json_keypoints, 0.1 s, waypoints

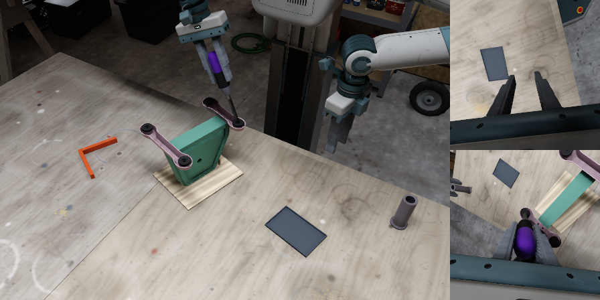R 468 -15 339, 0 39 -92, 23 -90 -38, 33. L 449 325 249, -1 0 -100, -98 22 1, 40. Base. Camera 1258 484 976, -61 -37 -70, -53 85 0
{"right": {"points": [467.9, -61.9, 449.5, 462.2, 8.7, 349.1, 474.3, -38.8, 328.9]}, "left": {"points": [449.8, 324.9, 368.8, 419.7, 331.5, 248.9, 478.5, 318.1, 248.6]}, "base": [0.0, 0.0, 0.000]}

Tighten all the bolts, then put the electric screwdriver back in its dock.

{"right": {"points": [468.9, -61.4, 457.4, 463.8, 3.1, 354.1, 473.7, -35.9, 338.3]}, "left": {"points": [449.7, 325.4, 368.8, 420.3, 331.5, 248.8, 479.0, 318.2, 248.8]}, "base": [0.0, 0.1, 0.000]}
